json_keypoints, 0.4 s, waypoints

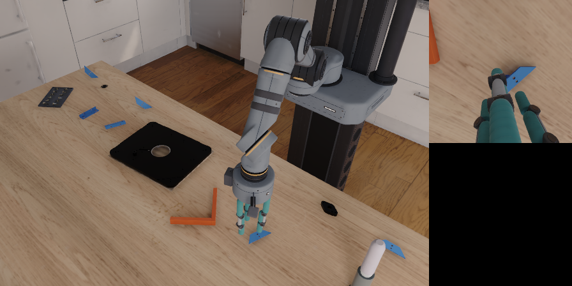R 581 132 819, -1 -1 -100, -99 16 1, 42. Base. Camera 1124 507 1651, -56 -52 -64, -68 74 0
{"arm": {"points": [582.6, 133.3, 938.8, 611.9, 127.4, 818.5, 550.9, 137.4, 819.1]}, "base": [0.0, 0.0, 0.000]}

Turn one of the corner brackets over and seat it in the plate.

{"arm": {"points": [593.2, 147.5, 933.4, 623.0, 140.8, 813.3, 562.6, 153.9, 813.6]}}
